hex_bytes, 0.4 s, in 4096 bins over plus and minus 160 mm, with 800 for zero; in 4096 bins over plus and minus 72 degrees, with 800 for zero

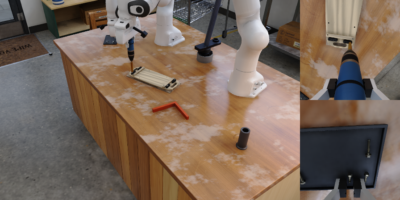R -269 900 1973, 2 100 0, 6 0 100, 10. L -122 704 1444, 3 100 -2, -46 -1 -89, 37. Camera 917, -1 60 80, 100 2 0

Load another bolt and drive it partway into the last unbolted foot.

804801817800800800E087FE7FE806800800800FFF
